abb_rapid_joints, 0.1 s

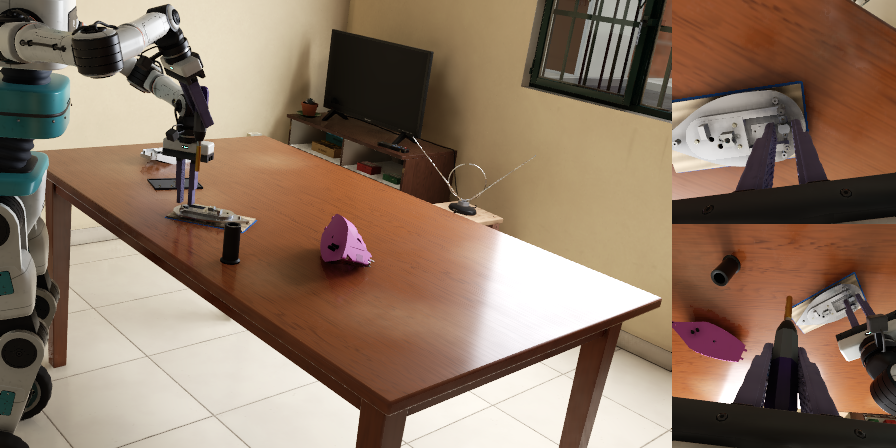R joints 96 56 -83 125 -100 79 -131, 467 -170 309, 42 18 -89, -37 93 1, 29. L joints 61 13 -83 83 -118 87 -46, 444 16 45, 1 0 -100, -90 43 0, 21. Torso joints 407. Base. Camera 335 -2084 726, 24 92 -32, 97 -21 12
T_ROB_R: MoveAbsJ [96.2,56.4,-83.1,125.3,-100.2,79.2,-131.5], vmax, fine, tool0;
T_ROB_R: g_MoveTo 29.0;
T_ROB_L: MoveAbsJ [61.3,12.6,-82.5,83.1,-118.1,87.3,-46.1], vmax, fine, tool0;
T_ROB_L: g_MoveTo 20.6;
Set_torso [407.2];
Set_base [0.0,0.0,0.0];

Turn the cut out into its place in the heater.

T_ROB_R: MoveAbsJ [96.3,56.4,-83.0,125.3,-100.1,79.3,-131.5], vmax, fine, tool0;
T_ROB_R: g_MoveTo 19.0;
T_ROB_L: MoveAbsJ [62.8,12.8,-81.7,84.7,-116.8,89.2,-45.4], vmax, fine, tool0;
Set_base [-0.1,0.0,0.0];
